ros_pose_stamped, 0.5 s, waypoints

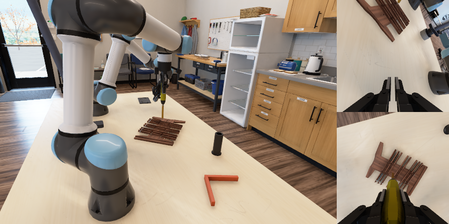R 412 34 251, -1 1 -100, -22 -98 -1, 29. L 483 375 81, -57 -48 -67, -78 7 62, 8. Camera 38 -926 521, 36 85 -37, 92 -38 3
right_pose: {position: {x: 0.4122, y: 0.0336, z: 0.2509}, orientation: {x: -0.994, y: 0.109, z: 0.003, w: 0.007}}
right_gripper: {position: 0.0285}
left_pose: {position: {x: 0.4832, y: 0.3752, z: 0.0811}, orientation: {x: 0.679, y: -0.611, z: -0.057, w: 0.403}}
left_gripper: {position: 0.0080}

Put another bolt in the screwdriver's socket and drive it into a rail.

right_pose: {position: {x: 0.3735, y: -0.0570, z: 0.2458}, orientation: {x: -0.994, y: 0.109, z: -0.002, w: 0.000}}
right_gripper: {position: 0.0188}
left_pose: {position: {x: 0.4641, y: 0.4953, z: 0.0833}, orientation: {x: 0.894, y: -0.359, z: -0.196, w: 0.184}}
left_gripper: {position: 0.0090}
